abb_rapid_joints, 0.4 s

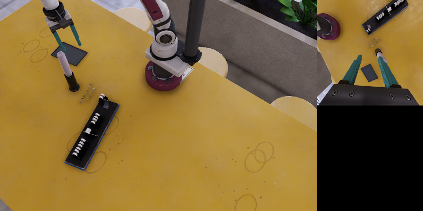R joints 47 16 93 -22 93 37, 263 -244 1027, -1 16 -99, 92 -39 -7, 50. Camera 673 495 1875, -41 -32 -85, -62 79 0
MoveAbsJ [46.9,16.1,92.9,-21.9,92.8,36.9], vmax, fine, tool0;
g_MoveTo 49.9;

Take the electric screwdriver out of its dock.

MoveAbsJ [42.8,21.0,87.7,-24.5,84.6,45.2], vmax, fine, tool0;
